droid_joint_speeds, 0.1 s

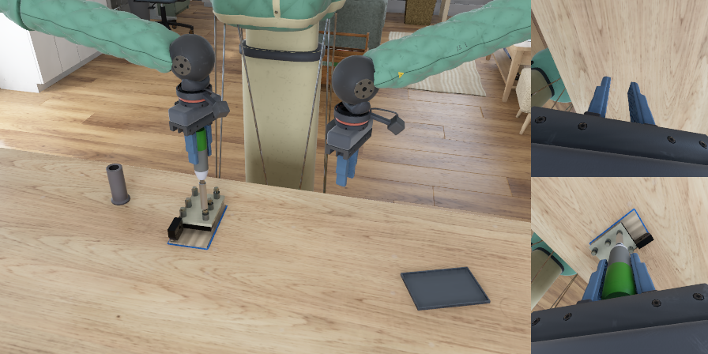R joints 78 32 -102 115 -108 78 16, 616 -11 209, 0 0 -100, 94 -34 0, 31. L joints 76 62 -103 123 69 -72 -45, 589 295 186, 0 0 -100, 94 -34 0, 26. Torso joints 854. Base. Camera 1413 334 721, -81 -21 -55, -24 97 0

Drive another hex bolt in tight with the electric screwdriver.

[-0.01, 0.00, 0.00, -0.01, -0.01, -0.01, 0.00, 1.00, 0.00, 0.00, 0.00, 0.00, 0.00, 0.00, 0.00, 0.76, 0.000, 0.000, 0.000, 0.00]
